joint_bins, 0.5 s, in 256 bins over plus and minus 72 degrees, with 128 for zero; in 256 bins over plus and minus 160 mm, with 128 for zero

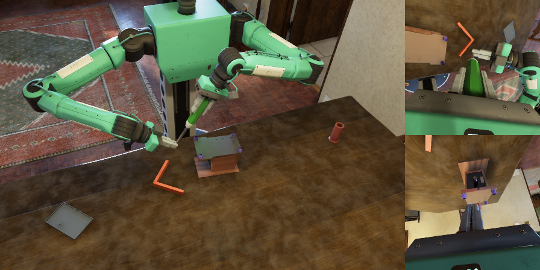R joints 58 71 -65 120 -63 53 -52, 483 -207 197, 6 78 -62, -100 8 1, 2. L joints 89 16 -69 102 98 -80 -98, 493 -110 348, -5 -50 -87, -8 -86 50, 29. Torso joints 600. Camera 1303 -425 1096, -65 27 -71, 36 93 2

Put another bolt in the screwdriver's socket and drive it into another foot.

128 128 128 128 128 128 128 1 127 127 127 128 126 129 128 3 128
